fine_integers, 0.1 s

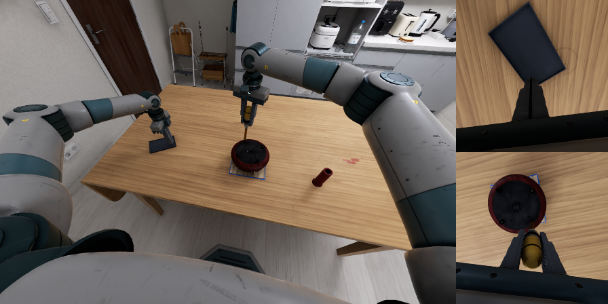R 673 41 991, 1 0 -100, 35 94 0, 29. L 646 457 799, 0 -6 -100, 99 13 0, 2. Base. Camera 133 18 1438, 61 13 -78, 20 -98 0
67325,4066,99076,5501,30818,30,2944,64559,45653,79909,20476,23234,-657,176,0,0,0

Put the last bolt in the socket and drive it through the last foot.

64794,5573,102186,5488,30811,16,1943,62997,42249,81230,23266,18364,-1949,0,0,-2,-4
